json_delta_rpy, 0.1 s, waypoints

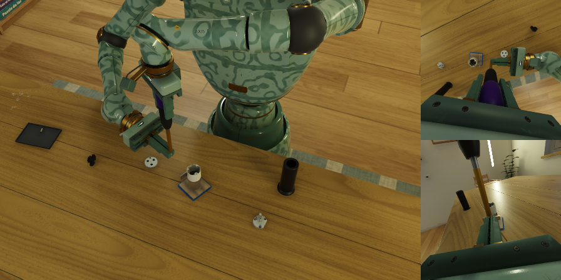R 444 -97 80, 34 93 -14, 94 -34 1, 2. L 448 -89 255, 0 1 -100, -58 -82 -1, 35. Base. Camera 1075 285 989, -60 -25 -76, -37 93 -1

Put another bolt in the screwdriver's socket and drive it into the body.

{"right": {"position": {"x": 0.0, "y": -0.1, "z": 0.1}, "rotation": {"roll": 0.1, "pitch": -0.1, "yaw": 0.0}, "grip": 0.03}, "left": {"position": {"x": -0.4, "y": -0.5, "z": 0.5}, "rotation": {"roll": 0.0, "pitch": 0.0, "yaw": -23.5}, "grip": 0.00}, "base": {"forward": 0.1, "left": -0.3, "turn_left": 0.0}}
